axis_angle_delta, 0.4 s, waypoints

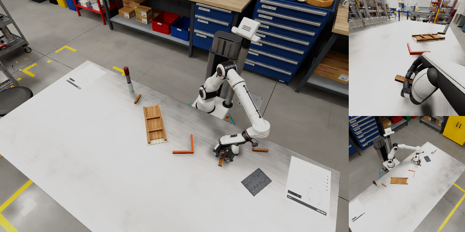R 557 324 769, 50 6 -87, 12 -99 0, 0, tips 24 51 154, 26 81 157, 9 63 91, -14 60 82, -31 59 74. Base. Camera 1155 350 1847, -53 -32 -78, -52 86 0

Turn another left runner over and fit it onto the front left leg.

position: 0.0 -0.1 0.7; rotation: -0.38 0.92 0.00 0.4; thumb: 0.1 0.4 -0.2; index: 0.1 -0.4 -0.2; middle: 0.0 0.0 0.1; ring: 0.0 0.0 0.0; little: 0.1 -0.1 0.1
base: 0.0 0.0 0.0
